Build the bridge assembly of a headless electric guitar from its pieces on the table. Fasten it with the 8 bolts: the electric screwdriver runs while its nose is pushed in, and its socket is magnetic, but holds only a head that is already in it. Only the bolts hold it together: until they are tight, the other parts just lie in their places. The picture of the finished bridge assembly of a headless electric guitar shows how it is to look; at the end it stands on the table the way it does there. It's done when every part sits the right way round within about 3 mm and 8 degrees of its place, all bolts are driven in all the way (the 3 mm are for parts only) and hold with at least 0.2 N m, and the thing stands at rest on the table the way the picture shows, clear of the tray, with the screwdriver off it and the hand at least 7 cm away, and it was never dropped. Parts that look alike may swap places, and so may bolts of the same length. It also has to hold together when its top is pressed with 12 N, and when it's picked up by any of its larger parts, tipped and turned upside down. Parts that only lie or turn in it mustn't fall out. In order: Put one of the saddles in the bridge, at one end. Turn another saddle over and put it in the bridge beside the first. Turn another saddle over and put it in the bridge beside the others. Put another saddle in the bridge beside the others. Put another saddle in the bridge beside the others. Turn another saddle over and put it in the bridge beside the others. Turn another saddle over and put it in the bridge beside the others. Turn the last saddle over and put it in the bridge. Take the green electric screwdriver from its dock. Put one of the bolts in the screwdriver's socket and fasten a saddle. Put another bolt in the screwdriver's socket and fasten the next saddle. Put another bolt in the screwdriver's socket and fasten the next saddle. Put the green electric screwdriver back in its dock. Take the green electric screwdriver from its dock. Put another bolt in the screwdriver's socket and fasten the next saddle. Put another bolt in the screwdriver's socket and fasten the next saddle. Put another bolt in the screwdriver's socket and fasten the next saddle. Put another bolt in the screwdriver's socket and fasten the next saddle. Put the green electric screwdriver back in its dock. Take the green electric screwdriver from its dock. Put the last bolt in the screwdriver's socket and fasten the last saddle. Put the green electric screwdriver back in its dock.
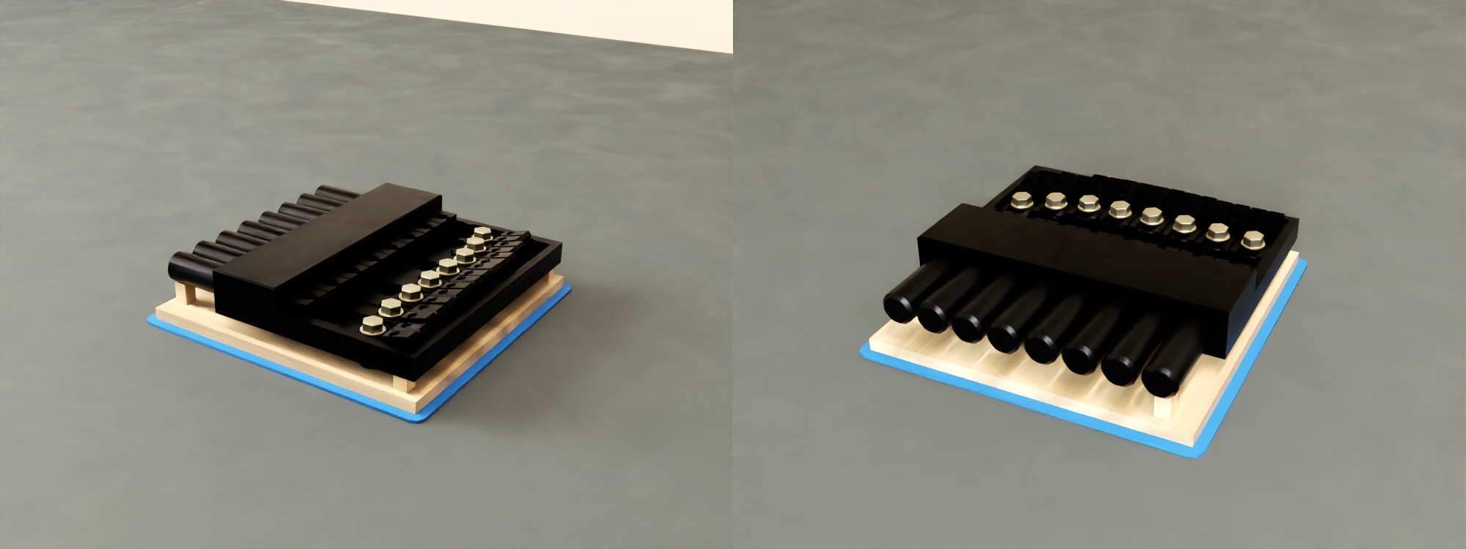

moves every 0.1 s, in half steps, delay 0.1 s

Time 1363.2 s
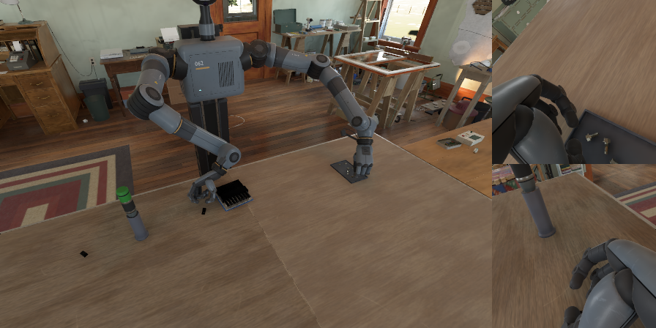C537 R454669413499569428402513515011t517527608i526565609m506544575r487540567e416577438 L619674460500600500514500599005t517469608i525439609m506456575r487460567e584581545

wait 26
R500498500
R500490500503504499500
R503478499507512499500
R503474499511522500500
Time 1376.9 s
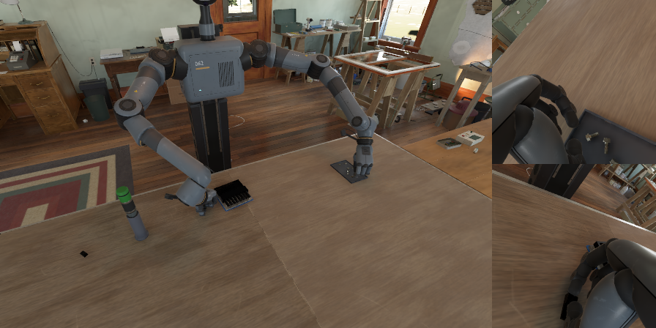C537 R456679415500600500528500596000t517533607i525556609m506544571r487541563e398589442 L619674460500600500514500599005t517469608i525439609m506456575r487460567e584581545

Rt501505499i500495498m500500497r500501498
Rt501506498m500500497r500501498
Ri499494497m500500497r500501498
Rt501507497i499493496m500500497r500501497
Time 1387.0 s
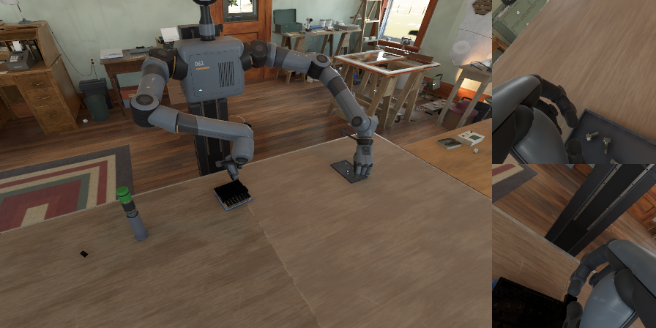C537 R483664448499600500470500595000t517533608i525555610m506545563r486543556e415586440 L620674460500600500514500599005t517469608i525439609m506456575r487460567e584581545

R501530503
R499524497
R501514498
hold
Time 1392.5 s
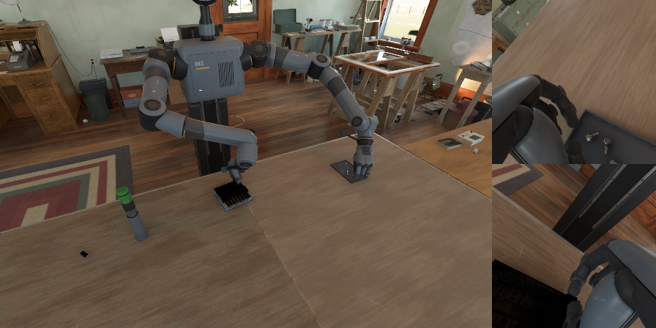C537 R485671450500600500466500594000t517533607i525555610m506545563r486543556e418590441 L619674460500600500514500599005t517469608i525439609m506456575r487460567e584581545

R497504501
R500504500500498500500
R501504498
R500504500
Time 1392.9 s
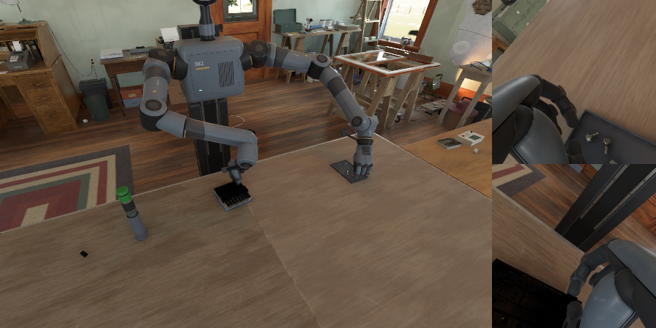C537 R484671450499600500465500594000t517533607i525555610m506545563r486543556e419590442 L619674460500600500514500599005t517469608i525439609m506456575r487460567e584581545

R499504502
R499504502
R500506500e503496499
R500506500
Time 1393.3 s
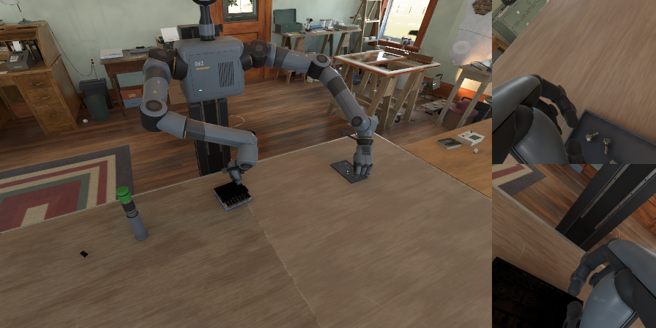C537 R484672450499600500465500594000t517533607i525555610m506545563r486543556e419591442 L619674460500600500514500599005t517469608i525439609m506456575r487460567e584581545

hold
hold
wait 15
R498502499
hold
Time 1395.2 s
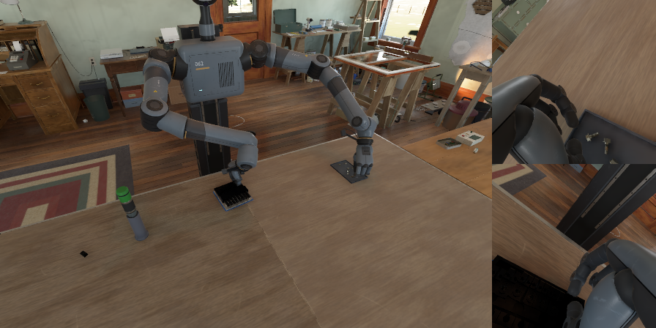C537 R484673450499600500465500594000t517533607i525555610m506545563r486543556e419590442 L619674460500600500514500599005t517469608i525439609m506456575r487460567e584581545

R498504499
hold
R500502500
R500502500
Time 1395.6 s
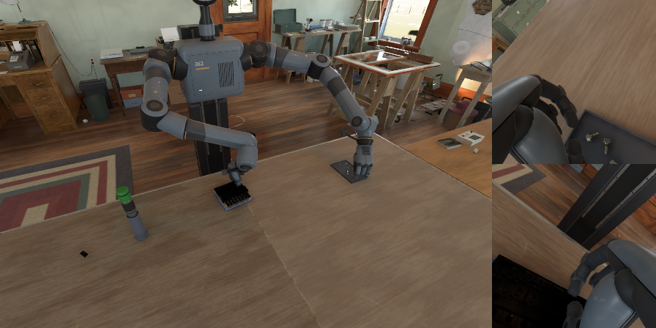C537 R484674450499600500465500594000t517533607i525555610m506545563r486543556e419591442 L619674460500600500514500599005t517469608i525439609m506456575r487460567e584581545

hold
R500502500
hold
R500500500
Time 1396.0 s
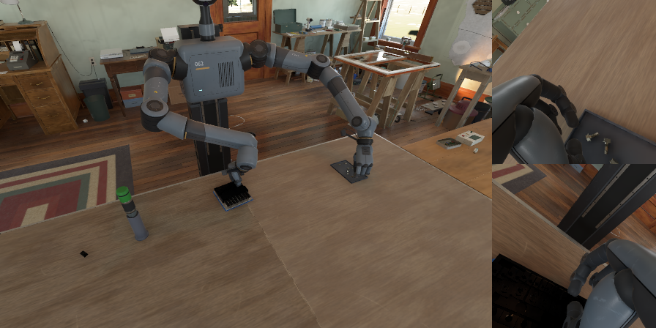C537 R484674450499600500465500594000t517533607i525555610m506545563r486543556e419591442 L619674460500600500514500599005t517469608i525439609m506456575r487460567e584581545

hold
hold
hold
hold
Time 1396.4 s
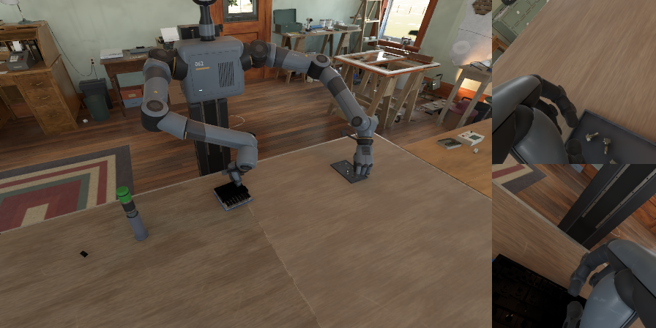C537 R484674450499600500465500594000t517533607i525555610m506545563r486543556e419591442 L619674460500600500514500599005t517469608i525439609m506456575r487460567e584581545

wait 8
R501502498
hold
R498502499
R500502500
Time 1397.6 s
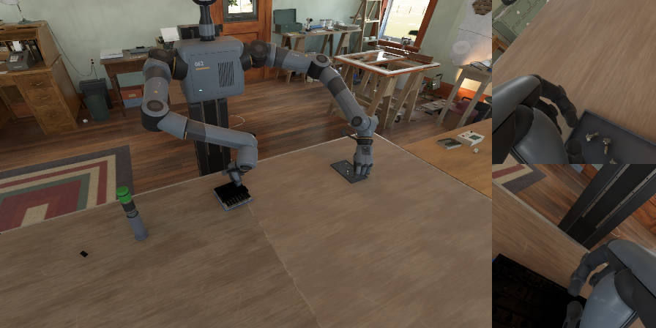C537 R484674450499600500465500594000t517533607i525555610m506545563r486543556e420591442 L619674460500600500514500599005t517469608i525439609m506456575r487460567e584581545

R499502502
hold
R502502501
hold
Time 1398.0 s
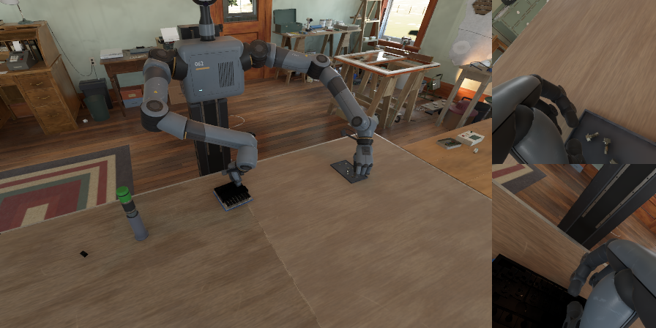C537 R484674450499600500465500594000t517533607i525555610m506545563r486543556e419591442 L619674460500600500514500599005t517469608i525439609m506456575r487460567e584581545

Rt501507497i499494497
R500502500t501503499i500498499
Rt500499500i500501500
hold
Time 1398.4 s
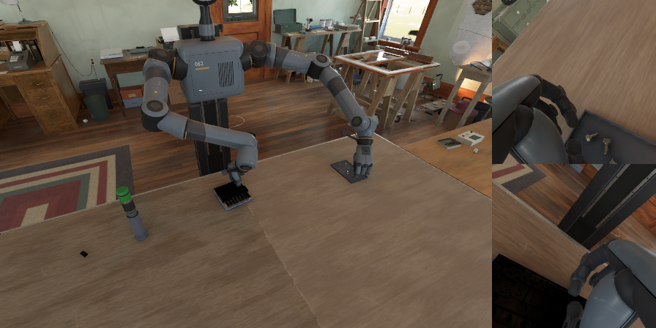C537 R484674450499600500465500594000t517533608i525555609m506545563r486543556e419591442 L619674460500600500514500599005t517469608i525439609m506456575r487460567e584581545

Rt500498500i500502500
Rt500497500i500503500
R500500500t500497500i500504501
Rt500499500i500504501
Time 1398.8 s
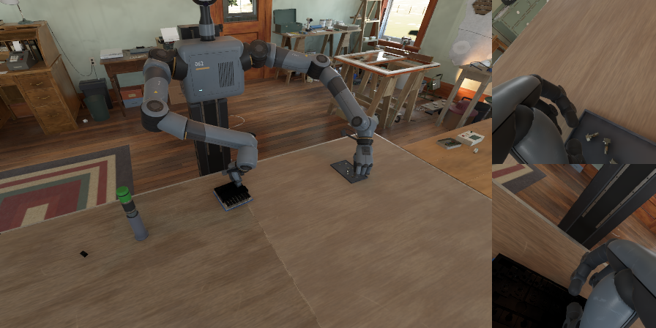C537 R484674450499600500465500594003t517532607i525556609m506545563r486543556e419591442 L619674460500600500514500599005t517469608i525439609m506456575r487460567e584581545

hold
R500494500t500501500i500503501
R500486500t500499500
R505474502t500496500i500506500m500499505r500499504
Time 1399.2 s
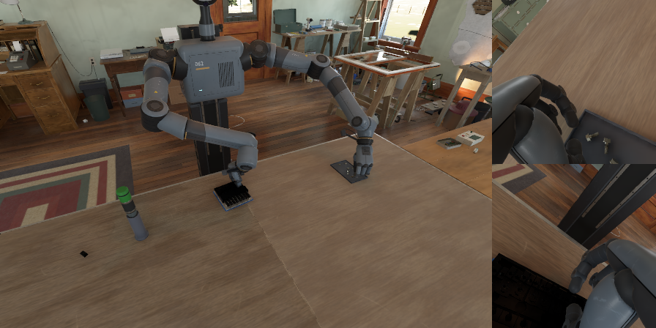C537 R484674450499600500465500594005t517531607i525560610m506545563r486543556e419591442 L619674460500600500514500599005t517469608i525439609m506456575r487460567e584581545

R512466507t500497500m500498507r500497506
R511474505i500503499m500498507r500498507
R505488502m500500506r500499506
Rm500501505r500500504
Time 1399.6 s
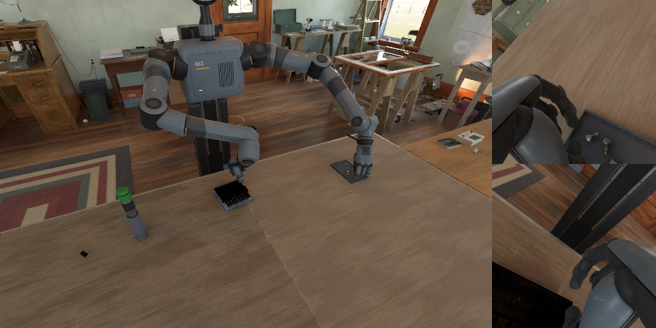C537 R486668451500600500465500594010t517528607i526565610m506543570r487540562e419588441 L619674460500600500514500599005t517469608i525439609m506456575r487460567e584581545

hold
Rr500500501
Rr500500501
hold
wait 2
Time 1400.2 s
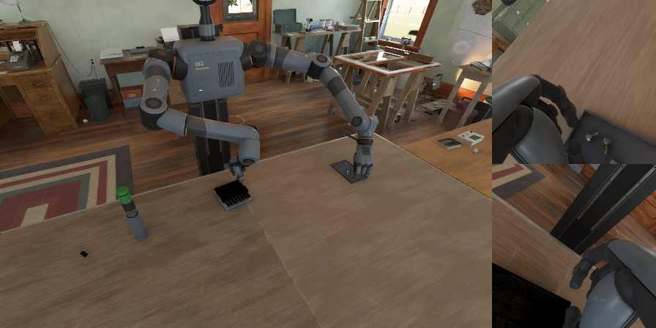C537 R486668451499600500465500594010t517528607i526565609m506544575r487540567e420588441 L619674460500600500514500599005t517469608i525439609m506456575r487460567e584581545

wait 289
R500498500 L500498500
hold
Re494510493 Le504508511
Re491518491
Re491522491
Re492518492
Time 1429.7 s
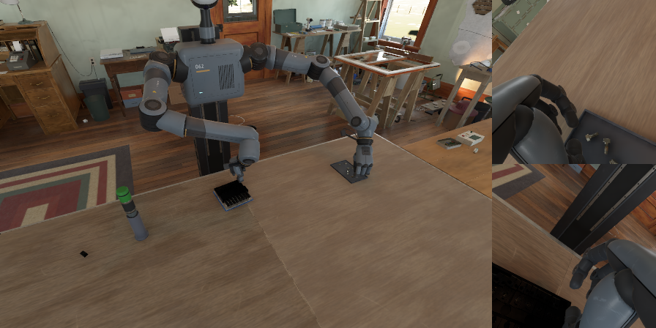C537 R486668451500600500465500594010t517528607i526565609m506544575r487540567e419590440 L619674460500600500514500599005t517469608i525439609m506456575r487460567e584583547

Re493518495
Re495518496
R500502500
Re496512498 L500502500
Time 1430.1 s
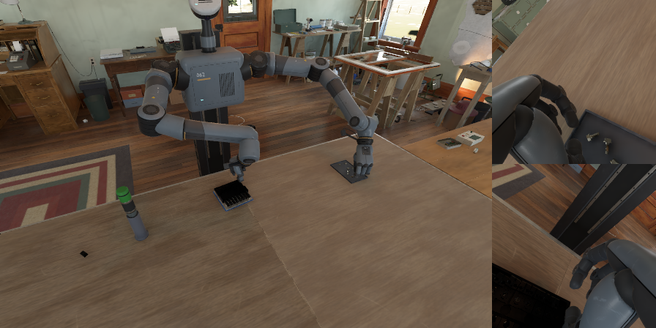C537 R486667451500600500465500594010t517528607i526565609m506544575r487540567e417594439 L620674460500600500514500599005t517469608i525439609m506456575r487460567e585586549

R500500500
hold
hold
hold
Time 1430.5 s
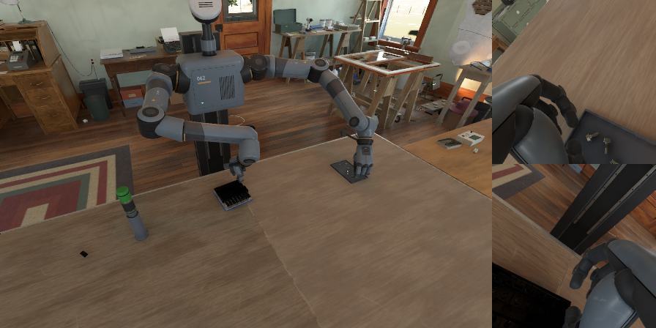C537 R486668450499600500465500594010t517528607i526565609m506544575r487540567e417596439 L620674460500600500514500599005t517469608i525439609m506456575r487460567e585587550

hold
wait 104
R496498498500504500500
R487492494500512500500
R474488489500520500500
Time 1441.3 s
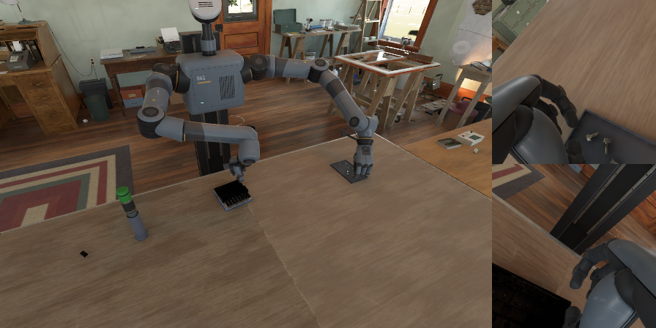C537 R486668450499600500466500594010t517528607i526565609m506544575r487540567e416596439 L620674460500600500514500599005t517469608i525439609m506456575r487460567e585587550

R463488484500530500500
R456490481500536500500
R456492481500538500500
R455492482500538500500
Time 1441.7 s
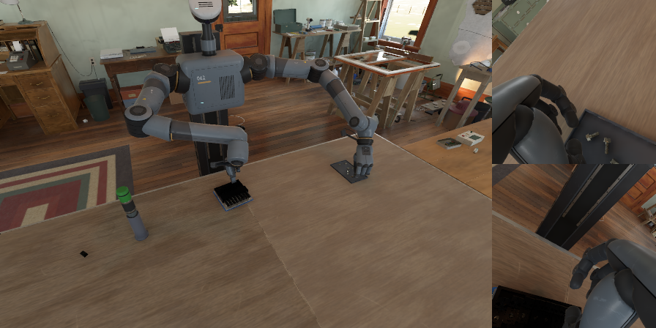C537 R479665447499600500486500599010t517528607i526565609m506544575r487540567e405594438 L620674460499600500514500599005t517469608i525439609m506456575r487460567e585587550

R455494482500538500500
R453494482500538500500e433480514
R451496483500538500500
R451494483500536500500
